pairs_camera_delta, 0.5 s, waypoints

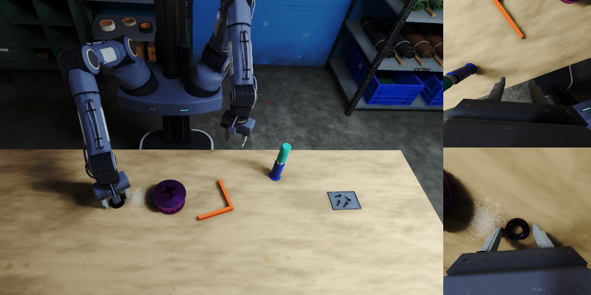R -378 190 1065, -8 63 77, -82 40 -41, 66. L 49 -25 1109, -8 63 77, -91 -36 20, 51. Base. Camera 987, 8 -63 -77

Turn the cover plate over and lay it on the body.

R: position x=+0 y=+0 z=+0 rotation rx=+0.1 ry=+0.0 rz=+0.0 grip=-21 | L: rotation rx=-0.1 ry=+0.1 rz=-0.1
